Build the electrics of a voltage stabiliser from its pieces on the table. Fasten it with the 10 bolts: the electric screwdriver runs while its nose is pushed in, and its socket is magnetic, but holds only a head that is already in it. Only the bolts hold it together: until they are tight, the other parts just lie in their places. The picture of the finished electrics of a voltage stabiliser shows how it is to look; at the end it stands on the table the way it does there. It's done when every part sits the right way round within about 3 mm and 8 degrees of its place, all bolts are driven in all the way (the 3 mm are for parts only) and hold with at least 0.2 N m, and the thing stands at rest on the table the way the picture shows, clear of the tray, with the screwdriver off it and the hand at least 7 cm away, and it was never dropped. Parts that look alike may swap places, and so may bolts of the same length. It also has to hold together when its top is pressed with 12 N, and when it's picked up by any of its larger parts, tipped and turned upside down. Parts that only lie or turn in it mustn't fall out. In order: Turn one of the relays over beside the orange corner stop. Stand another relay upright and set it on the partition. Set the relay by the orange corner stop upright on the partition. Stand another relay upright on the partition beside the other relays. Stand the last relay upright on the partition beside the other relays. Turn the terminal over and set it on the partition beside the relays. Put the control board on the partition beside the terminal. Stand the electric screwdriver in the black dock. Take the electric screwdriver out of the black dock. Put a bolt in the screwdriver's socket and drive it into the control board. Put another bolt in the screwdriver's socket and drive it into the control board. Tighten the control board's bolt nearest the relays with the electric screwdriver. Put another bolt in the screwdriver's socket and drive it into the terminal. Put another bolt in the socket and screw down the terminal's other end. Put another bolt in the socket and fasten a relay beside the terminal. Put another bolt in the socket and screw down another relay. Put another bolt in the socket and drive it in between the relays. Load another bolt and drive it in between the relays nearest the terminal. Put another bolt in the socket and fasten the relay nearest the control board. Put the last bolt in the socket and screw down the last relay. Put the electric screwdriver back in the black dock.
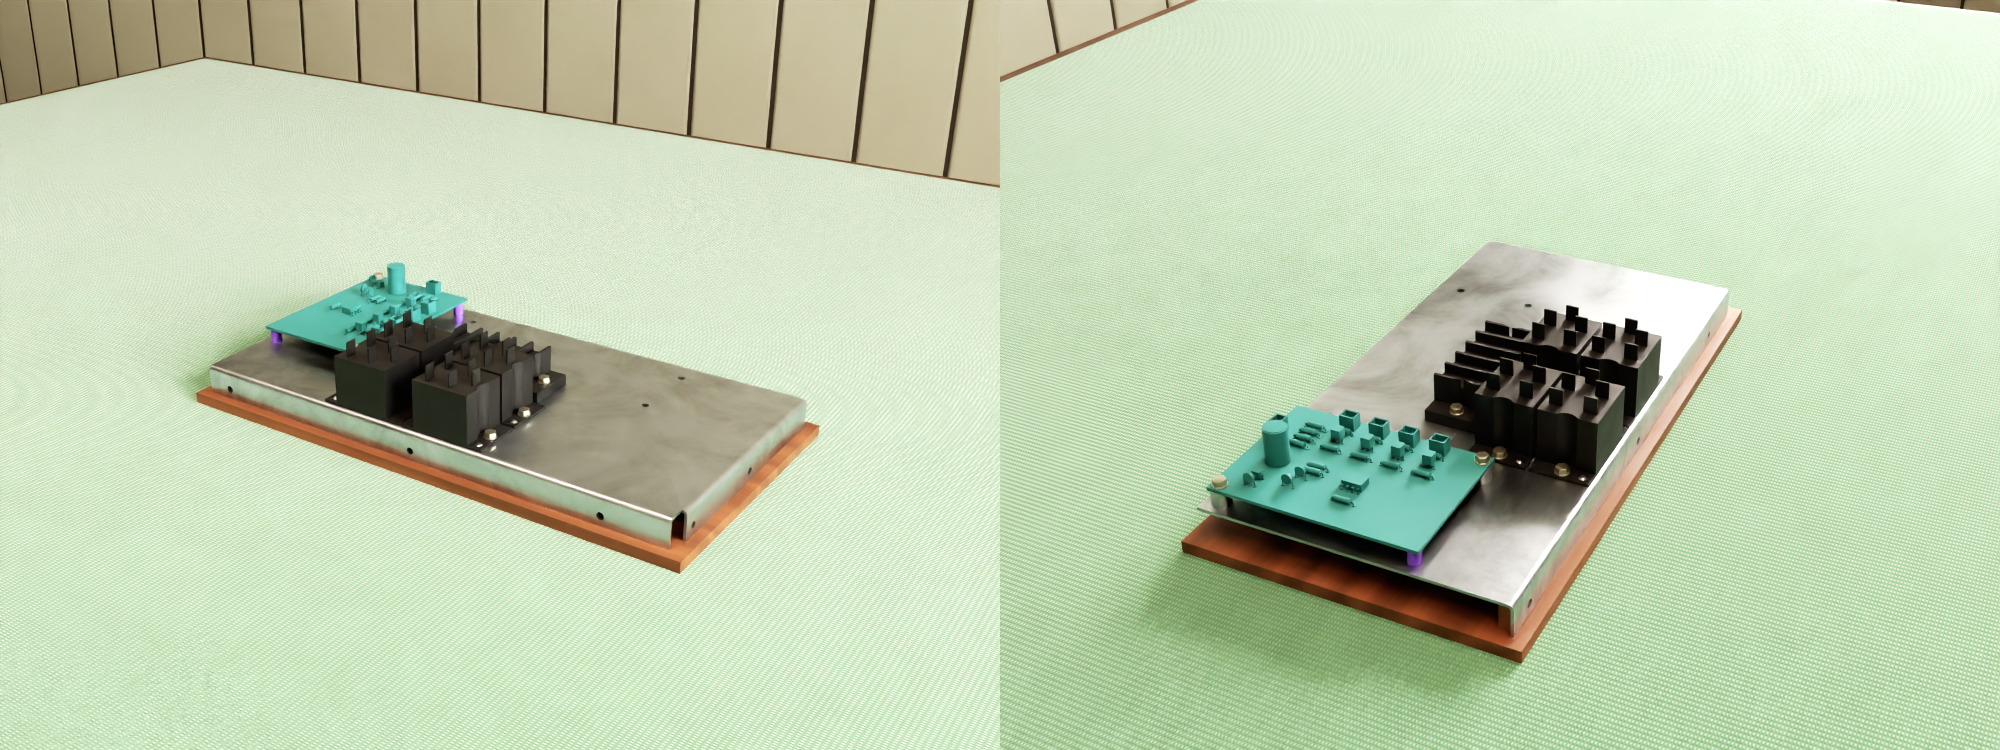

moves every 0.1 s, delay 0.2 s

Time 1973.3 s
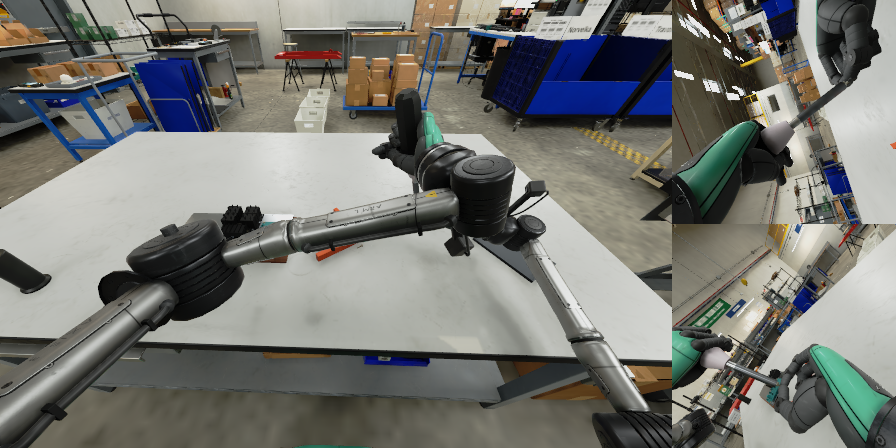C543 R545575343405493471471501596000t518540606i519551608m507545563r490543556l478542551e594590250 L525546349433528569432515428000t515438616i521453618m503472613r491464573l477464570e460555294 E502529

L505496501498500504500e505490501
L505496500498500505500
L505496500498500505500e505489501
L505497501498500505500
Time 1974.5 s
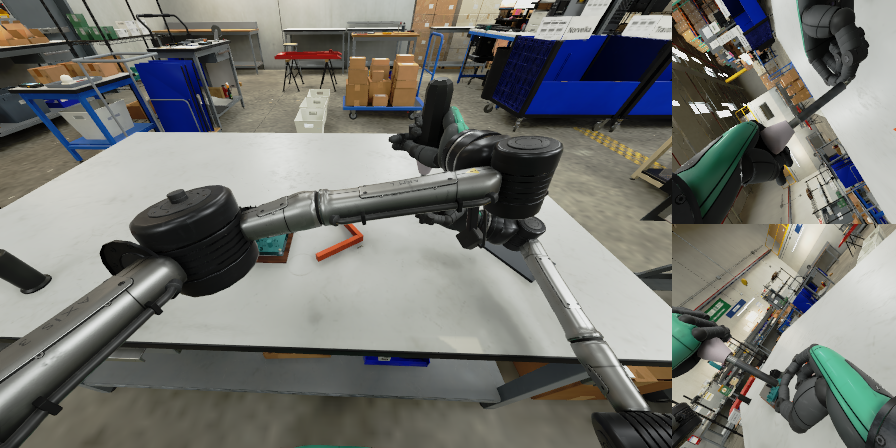C543 R545575343405492471471501596000t517540607i519551608m507545563r490543556l478542551e594590250 L531542351428517567431496427000t515438616i521453618m503472613r491464573l477464570e467544295 E502529

hold
hold
R500499499 L500499499
hold
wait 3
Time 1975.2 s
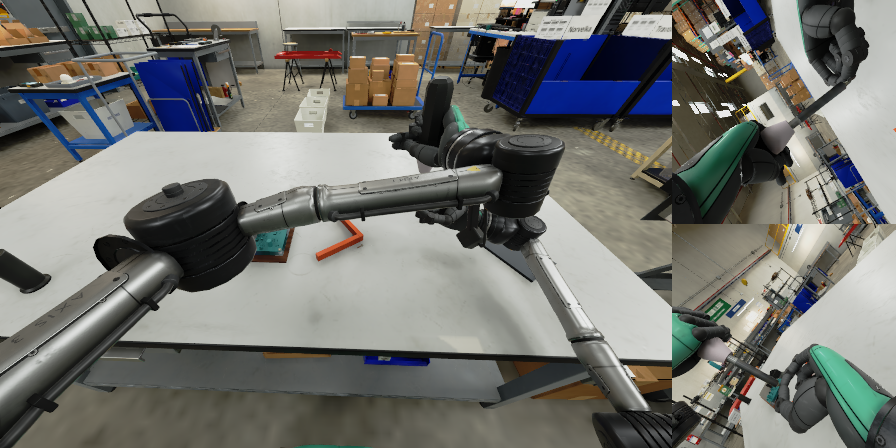C543 R545575343405492471471501596000t517540607i519551608m507545563r490543556l478542551e594590250 L531542351428517567431496427000t515438616i521453618m503472613r491464573l477464570e467542295 E502529

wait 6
L501498500500503500500
L502498502500510500500
L503499504501515500500
L503499504501517500500
L504499504501517500500
L505498503502517500500
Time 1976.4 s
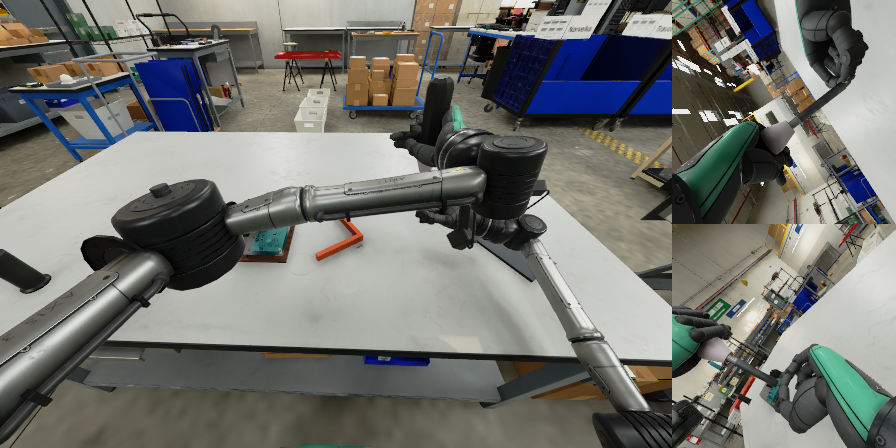C543 R545575343405492471471501596000t517540607i519551608m507545563r490543556l478542551e594590250 L533542352437516576423497436000t515438616i521453618m503472613r491464573l477464570e462543296 E502529

L505498503502518500500
L505498503501518500500
L504498503501517500500
L505498502502517500500
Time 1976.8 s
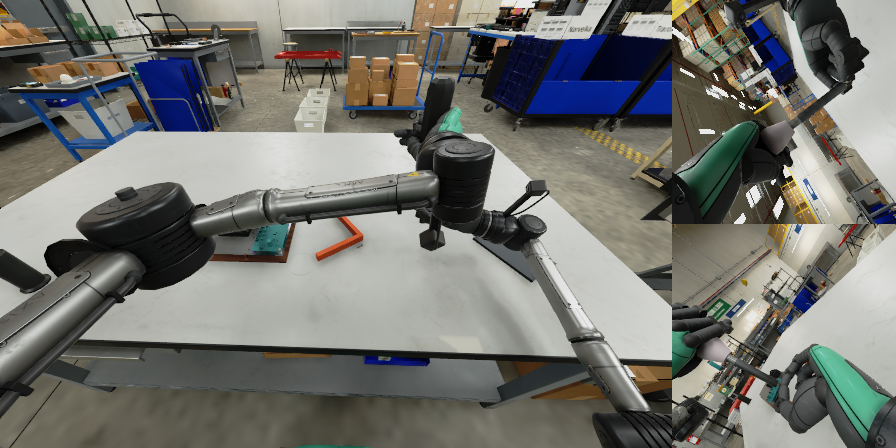C543 R545575343405492471471501596000t517540607i519551608m507545563r490543556l478542551e594590250 L536542354457514589410498457000t515438616i521453618m503472613r491464573l477464570e451545297 E502529

L506499502502517500500
Ri503486488 L506498501501517500500
L505498501501517500500t512487491
L505498501501518500500
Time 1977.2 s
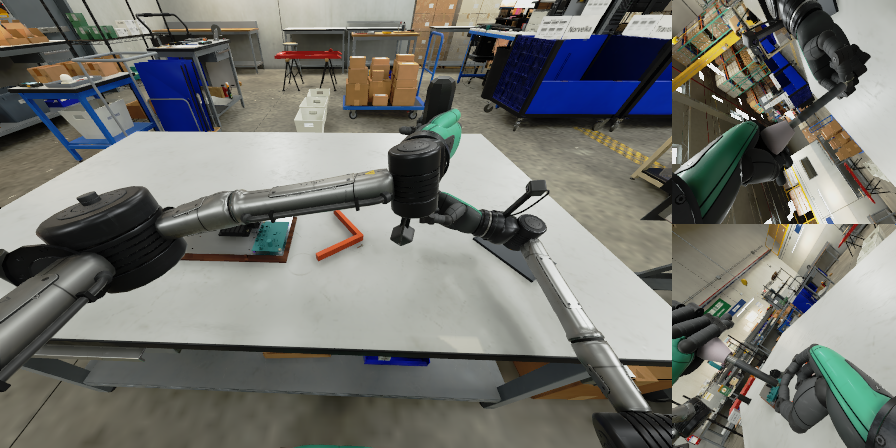C543 R545575343405492471471501596000t517540607i519551608m507545563r490543556l478542551e594590250 L538541355478511597403498478000t515438616i521453618m503472613r491464573l477464570e442546297 E502529

L506498500501518500500
L506498500501517500500
Rt502513493 L506498500502517501500
L506498499501517501500m500501499
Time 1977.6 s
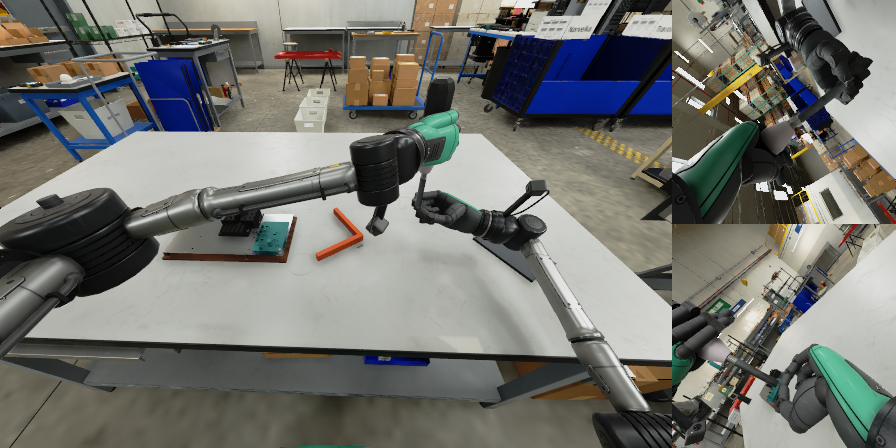C543 R545575343405492471471501596000t517540607i519551608m507545563r490543556l478542551e594590250 L542541356505508600400497506000t515438616i521453618m503472613r491464573l477464570e434546296 E502529

L506498499501518500500
L506498499501518500500
L504498499501514500500
L502498499500507500500
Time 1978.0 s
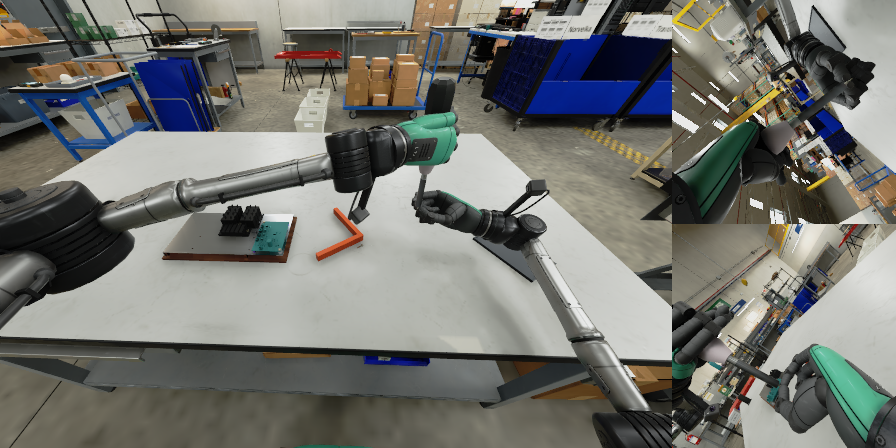C543 R545575343405492471471501596000t517540607i519551608m507545563r490543556l478542551e594590250 L545541356526506596404496527000t515438616i521453618m503472613r491464573l477464570e428542295 E502529

hold
hold
hold
Le503522498
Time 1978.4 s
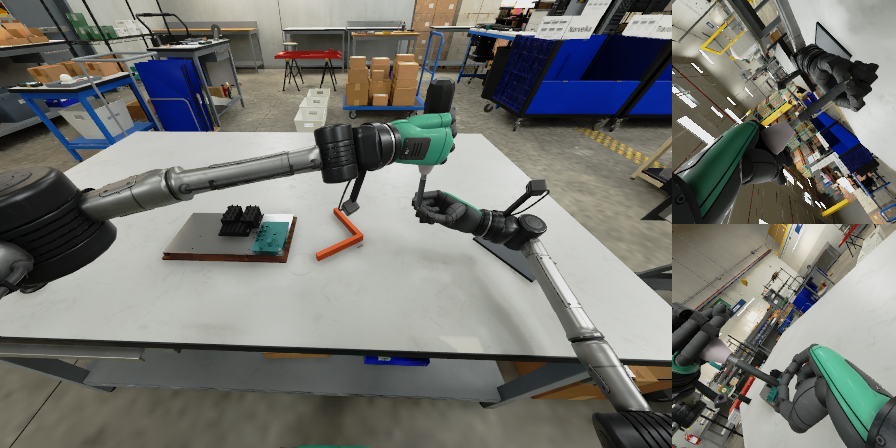C543 R545575343405493471471501596000t518540607i519551608m507545563r490543556l478542551e594590250 L547540355541504591409495542000t515438616i521453618m504472613r491464573l477464570e426538295 E502529

L500498499499500501500
hold
hold
Rt501513492i502489493 L500499499
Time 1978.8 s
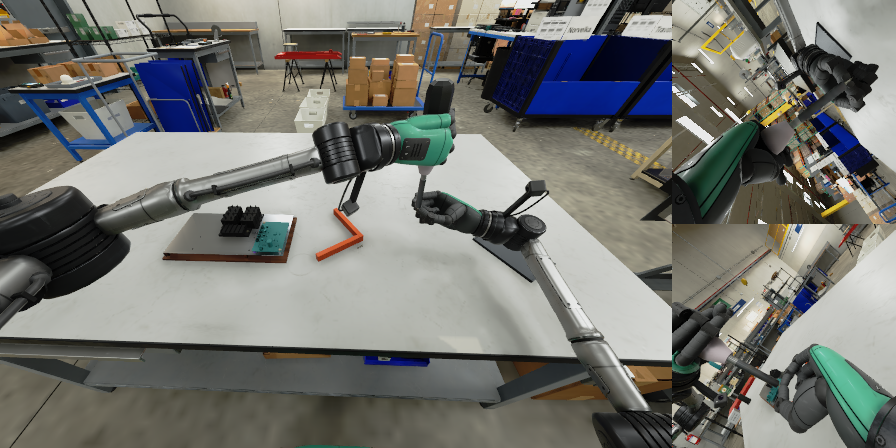C543 R545575343405493471471501596000t518539607i519551608m507545563r490543556l478542551e594590250 L547541355541505591409495542000t515438616i521453618m504471613r491464573l477464570e427544294 E502529

Ri502488492
Rt502513492
Rt501511493i502490493
Ri501491494m500500501l500500501
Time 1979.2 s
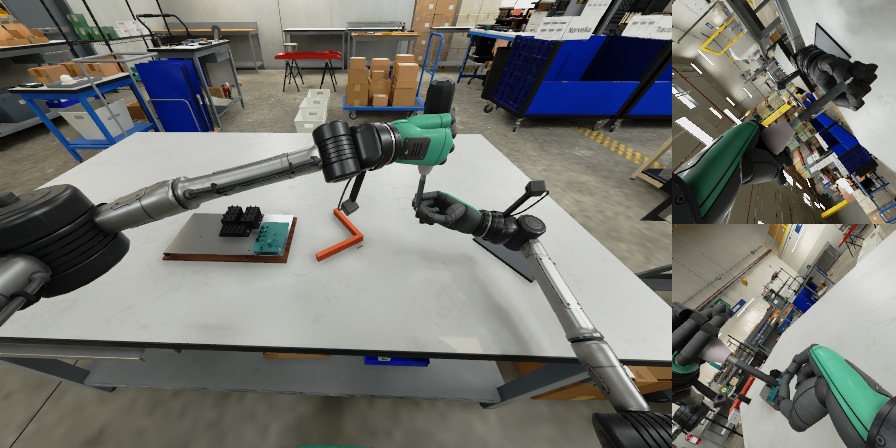C543 R545575343405493471471501596000t518542606i520550607m507545563r490543556l478542551e594590250 L547541355541505591409495542000t515438616i521453618m504472613r491464573l477464570e427544294 E502529

Ri502491494r500499501
Rl501499501
Rt501510494
Ri502492495m500499501
Rr500500501
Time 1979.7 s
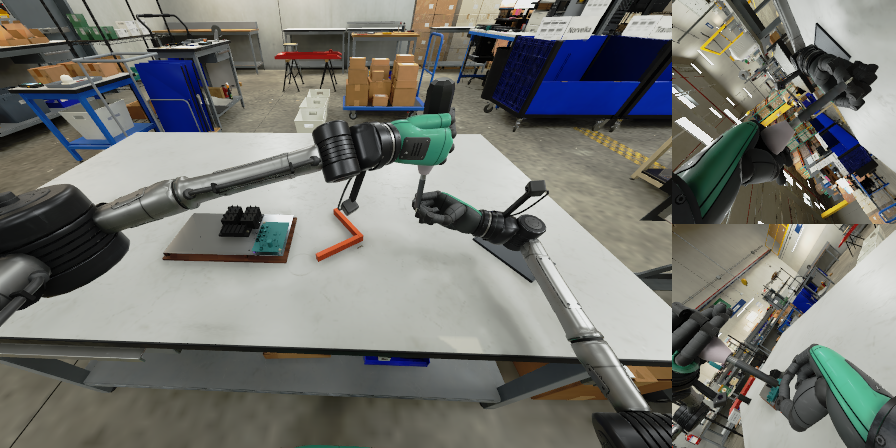C543 R545575343405493471471501596000t518542606i519550607m507545564r490542557l478541552e594590250 L547541355541505591409495542000t515438616i521453618m504472613r491464573l477464570e427543294 E502529

Rt501509494
Rm500500501l500500501 Lt511487492
hold
hold
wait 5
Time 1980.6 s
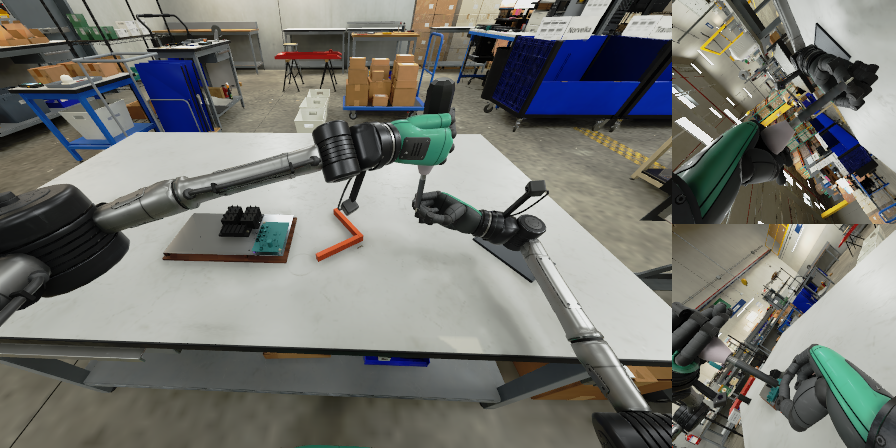C543 R545575343405493471471501596000t518542606i519550607m507544565r490542558l478541553e594590250 L547541355541505591409495542000t515438616i521453618m504471613r491464573l477464570e427543294 E502529

Rt501509495i501493495
Rt501504496i501497497m500500502r500500502l501500502
Rt500497499i499505500m499500506r500499505l501499504
Rt500492501i498509501m499499508r500499503l501498505
Rt500493501i499509501m500500506r500500502l500499504
Rt500494501i499505501m500500502r500500502l500499503
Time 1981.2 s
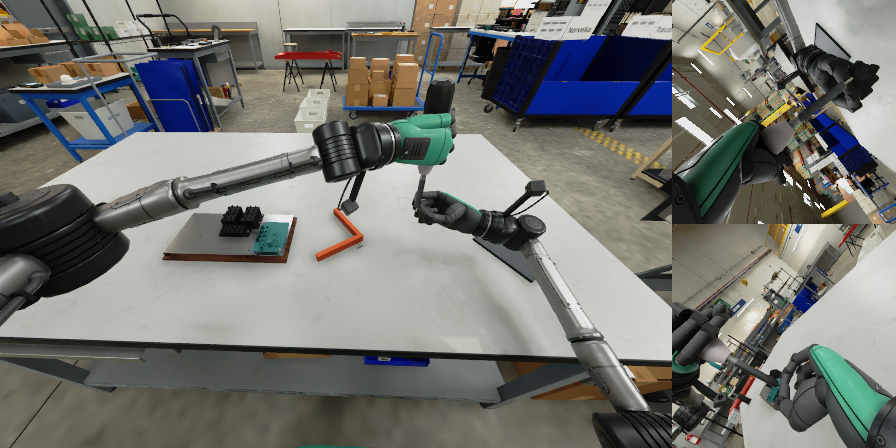C543 R545575343405493471471501596000t518542606i521550607m507544566r490542559l479541554e594590250 L547541355541505591409495542000t515438616i521453618m504471613r491464573l477464570e427543294 E502529

Rt499498500i499502500m500500501
Rt500499500m500500501r500500502
Rr500500502
hold
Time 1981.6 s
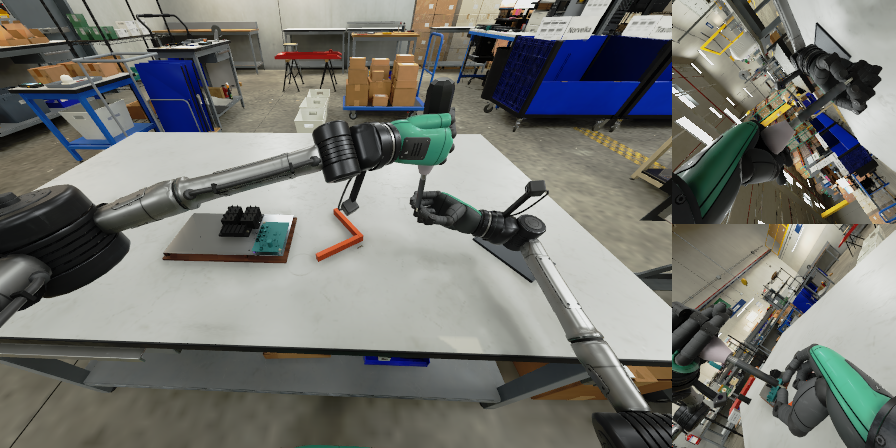C543 R545575343405493471471501596002t518534606i519559608m506544573r490541564l479539559e594590250 L547541355541505591409495542000t515438616i521453618m504471613r491464573l477464570e427544294 E502529

Rr500499501
L500497499
L499495499t512487491
L499493499
L499493499
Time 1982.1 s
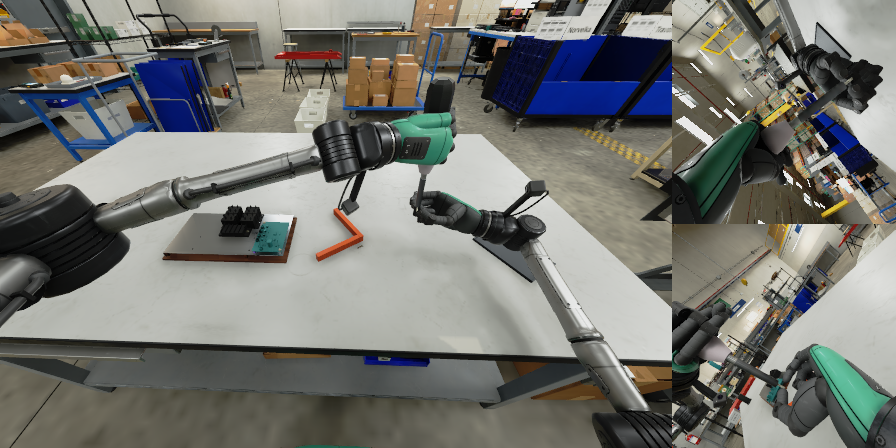C543 R545575343405493471471501596003t518534606i518560608m506544574r490541566l479539560e594590250 L547540355541505591409495542000t515438616i521453618m504471613r491464573l477464570e427544294 E502529

L499493498
L499492498
L499489499
L499489499
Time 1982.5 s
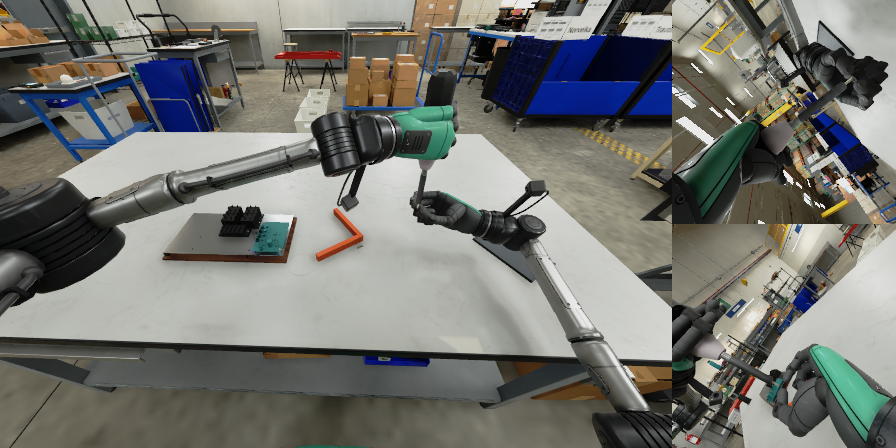C543 R545575343405493471471501596003t518534606i518560608m506544574r490540566l479539560e594590250 L547538355541505591409495542000t515438616i521453618m504471613r491464573l477464570e427542295 E502529

L499493499
hold
hold
hold
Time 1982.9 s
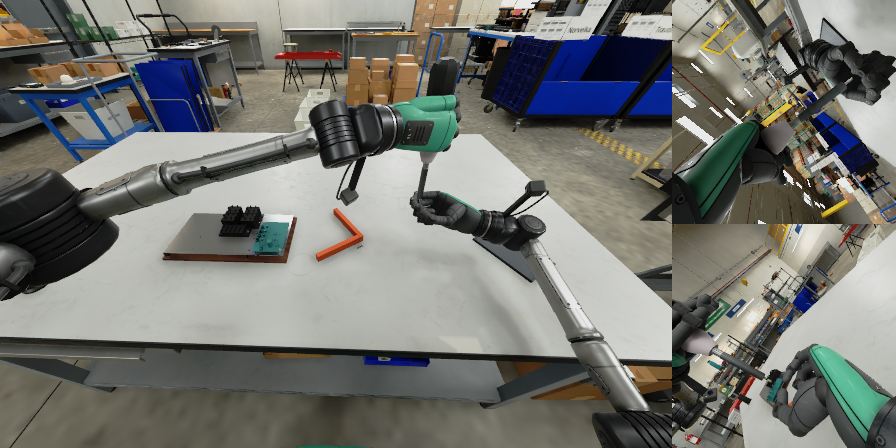C543 R545575343405493471471501596003t518534606i518560608m506544574r490540566l479539560e594590250 L547535355541505591409495542000t515438616i521453618m504471613r491464573l477464570e426539295 E502529

hold
hold
hold
hold
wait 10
